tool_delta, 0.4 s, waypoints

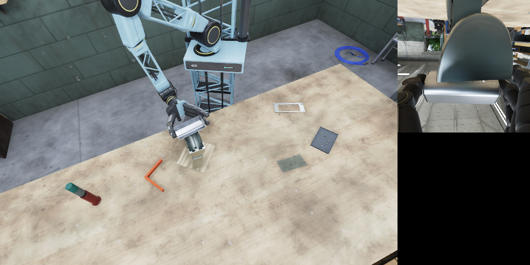R -120 735 543, 48 0 -88, 88 0 48, 132, tips 0 -81 176, 30 94 176, 0 75 178, -30 95 177. Base. Camera 970, -8 82 56, 100 10 0

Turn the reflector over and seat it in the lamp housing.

R509501502500500500485t500505502i500500500m500492501r500500500 B500500500
